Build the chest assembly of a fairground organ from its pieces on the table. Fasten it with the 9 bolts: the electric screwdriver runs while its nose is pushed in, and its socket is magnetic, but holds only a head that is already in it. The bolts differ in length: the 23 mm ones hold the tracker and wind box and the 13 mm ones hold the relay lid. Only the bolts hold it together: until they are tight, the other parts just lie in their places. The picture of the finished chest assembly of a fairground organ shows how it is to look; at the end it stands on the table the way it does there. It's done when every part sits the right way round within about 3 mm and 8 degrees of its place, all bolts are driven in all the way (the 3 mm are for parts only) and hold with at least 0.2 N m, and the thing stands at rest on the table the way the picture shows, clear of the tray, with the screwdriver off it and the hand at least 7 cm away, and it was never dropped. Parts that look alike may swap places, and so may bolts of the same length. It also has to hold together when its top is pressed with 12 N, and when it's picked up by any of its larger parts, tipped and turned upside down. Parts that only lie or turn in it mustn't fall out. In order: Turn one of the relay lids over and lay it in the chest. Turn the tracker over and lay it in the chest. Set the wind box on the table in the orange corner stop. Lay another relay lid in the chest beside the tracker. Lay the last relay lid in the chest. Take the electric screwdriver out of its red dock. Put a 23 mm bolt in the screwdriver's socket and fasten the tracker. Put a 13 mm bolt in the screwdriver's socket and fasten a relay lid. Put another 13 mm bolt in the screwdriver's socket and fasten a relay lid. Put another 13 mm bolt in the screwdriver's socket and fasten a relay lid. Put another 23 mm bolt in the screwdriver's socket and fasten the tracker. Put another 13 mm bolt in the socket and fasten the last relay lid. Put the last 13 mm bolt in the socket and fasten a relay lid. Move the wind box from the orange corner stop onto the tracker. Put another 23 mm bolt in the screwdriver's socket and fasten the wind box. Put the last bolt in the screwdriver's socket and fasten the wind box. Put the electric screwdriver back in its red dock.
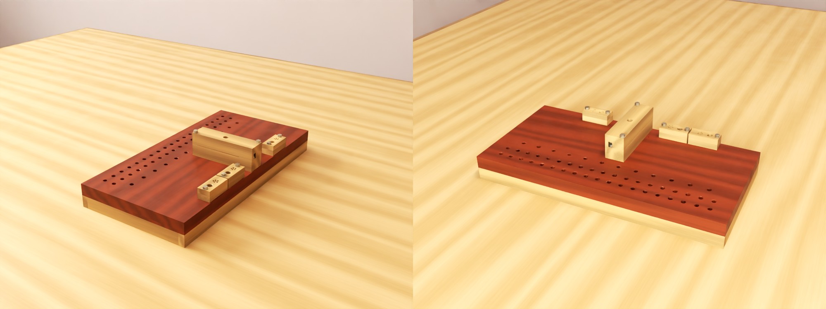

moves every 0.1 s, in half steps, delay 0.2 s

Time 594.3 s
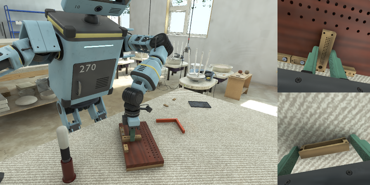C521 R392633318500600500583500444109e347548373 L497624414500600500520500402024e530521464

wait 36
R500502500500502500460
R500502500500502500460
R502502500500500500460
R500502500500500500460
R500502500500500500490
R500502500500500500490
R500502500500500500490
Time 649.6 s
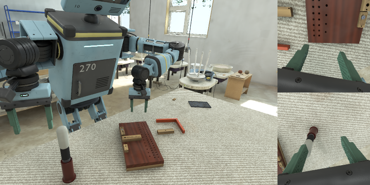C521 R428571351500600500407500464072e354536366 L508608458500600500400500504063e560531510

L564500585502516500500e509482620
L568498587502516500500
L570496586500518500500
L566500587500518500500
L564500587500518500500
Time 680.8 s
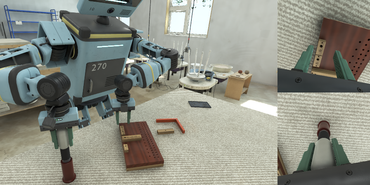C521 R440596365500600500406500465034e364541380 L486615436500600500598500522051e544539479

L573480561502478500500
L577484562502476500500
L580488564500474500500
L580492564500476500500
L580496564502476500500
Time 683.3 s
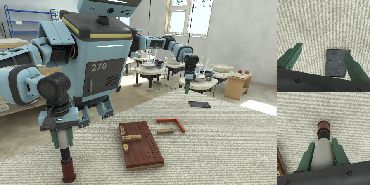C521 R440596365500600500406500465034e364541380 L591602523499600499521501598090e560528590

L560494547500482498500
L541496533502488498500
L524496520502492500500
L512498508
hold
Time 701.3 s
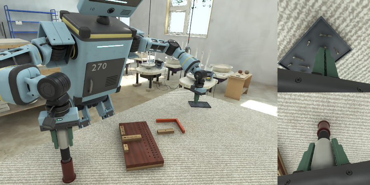C521 R440596365500600500406500465034e364541380 L614628536499600499451501587002e565534581

R500484498 L445446450485496517500
R500472500 L432448442481496520500
R500458502 L422456434478496525500e496486509
R502444502 L417466429479494527500
R502432500 L416476425479494527500
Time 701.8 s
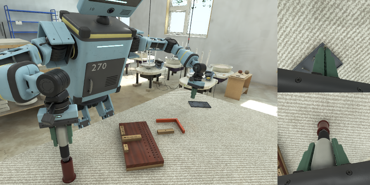C521 R439593365500600500406500465034e364541380 L600615524486598486448505585002e563532585

R502422500 L412486424477494527500
R505418503 L412490424475494527500
R513424512 L412494424477494529500
R526440528 L414498425477494529500
R541456545e545496479 L416496423477496527500e512510477
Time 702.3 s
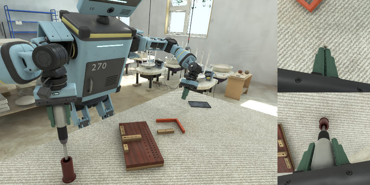C521 R440573365500600499406500465034e366537379 L577610504465587465442509581002e563531585

R554472559e553488477 L416494425477496527500
R562482569e560480476 L418492426477494529500
R570488576e569472476 L417492429479494529500
R570490578e575466477 L416492427479496529500
R571488580e582464482 L416490425477496529500
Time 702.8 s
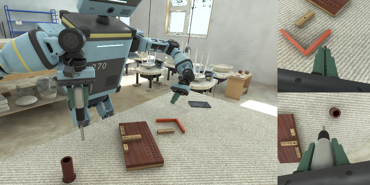C521 R453564380500600499406499465034e379535373 L555609483447566447435509576002e566535578

R571492580e587466487 L419494428479496529500
R573488580e595468494 L418492426479496529500
R570490578e596464500 L417498429479498529500
R570490578 L417496429479498531500
R570490578e600478513 L421496430479498531500
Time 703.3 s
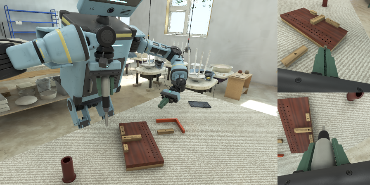C521 R472562402500600500406500465034e402526369 L533606463434538435431505573002e569546567

R568490578 L425492431481496526500
R568490576 L428494435482498524500
R566492575 L434494446487498519500
R565492571 L448494455492498512500
R559494564 L465496468
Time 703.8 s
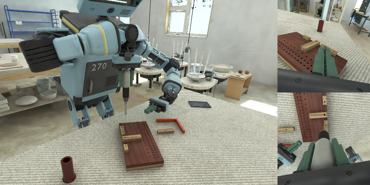C521 R491560423500600500406500465034e430520374 L512605444429509430430500571002e564566553

R554498557 L480500481498500502500
R541502545 L490500492
R526502530 L497500496
R513500516
R505498505
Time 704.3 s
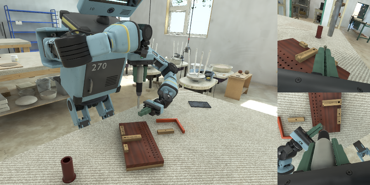C521 R505560439500600500406500465034e451518385 L505604438429504429429499571002e560573547

hold
hold
R500498500
L500500500500500500509
hold
hold
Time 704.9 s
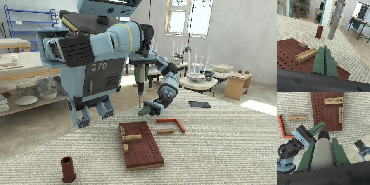C521 R506560439500600500406500465034e452518386 L505604438429504429429500571002e560573546

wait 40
R500502498
R502506498
R501512496
R501512496
R501508496
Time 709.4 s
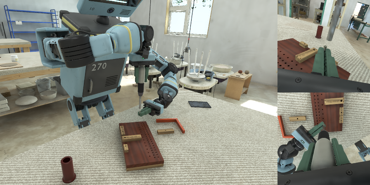C521 R506561439500600500406500465034e452519386 L505604438429504429429500571003e560573546

R502506498 L500498502
R500506500
R498506500
R500504502
R500502502
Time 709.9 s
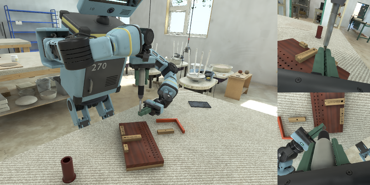C521 R506564438500600500406500465034e451520385 L505604438429504429429500571003e560573547

R496502503
R496500499
R499500494
R503500495
R506500501
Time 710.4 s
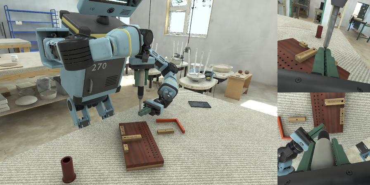C521 R506564438500600500406501465034e451521385 L505604438429505429429500571003e560573547

R505500505
R499498504 L498498500
R494500501 Le505496495
R495500497e493496495
R499502496
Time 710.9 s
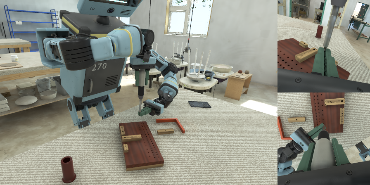C521 R506564439500600499406499465034e452521386 L505604438429505429429500571003e560573547

R502506500
R502512502
R500512500 L500496500498500500509
R500510500
hold
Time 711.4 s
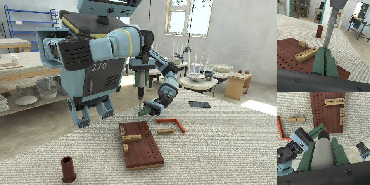C521 R506566438500600500406500465034e451521385 L505604438430505429429500571003e561572546

hold
hold
R500500500
R500494500
R500492500
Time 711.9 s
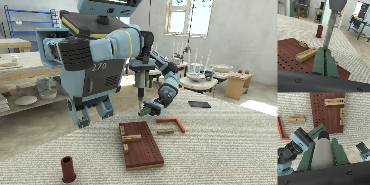C521 R506566438500600500406500465034e451521385 L505604438430505429429500571003e561572546

R500494500
hold
hold
hold
hold
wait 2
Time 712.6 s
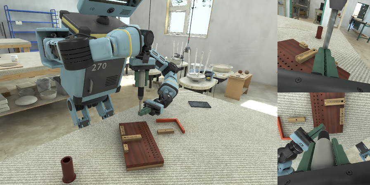C521 R506565438500600500406500465034e451521385 L505603438429504429429500571002e561572546

L500502500500500500497
hold
hold
hold
hold
hold
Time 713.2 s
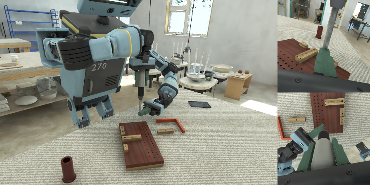C521 R506565438500600500406500465034e451520385 L505604438429504429429500571000e561572546

hold
hold
hold
hold
hold
hold
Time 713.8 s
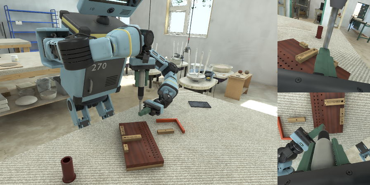C521 R506565438500600500406500465034e451520385 L505604438430504429429500571000e561572546

hold
hold
hold
hold
hold
hold
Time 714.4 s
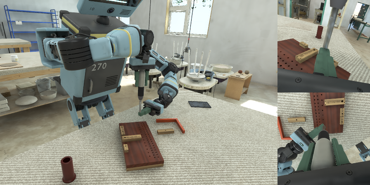C521 R506565438500600500406500465034e451520385 L505604438429504429429500571000e561572546

hold
hold
hold
hold
hold
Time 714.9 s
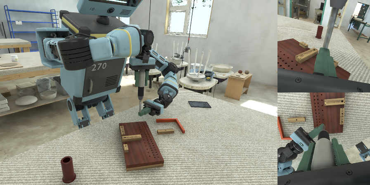C521 R506565438500600500406500465034e451520385 L505604438429504429429500571000e561572546

hold
hold
hold
hold
hold
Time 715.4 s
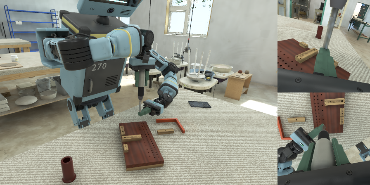C521 R506565438500600500406500465034e451520385 L505604438430504429429500571000e561572546

hold
hold
hold
hold
hold
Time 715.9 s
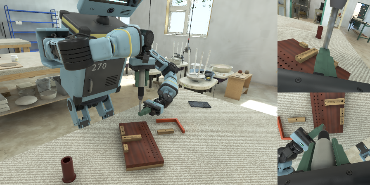C521 R506565438500600500406500465034e451520385 L505604438430504429429500571000e561572546

hold
hold
hold
hold
hold
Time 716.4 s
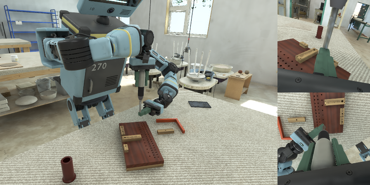C521 R506565438500600500406500465034e451520385 L505604438430504429429500571000e561572546

hold
hold
hold
hold
hold
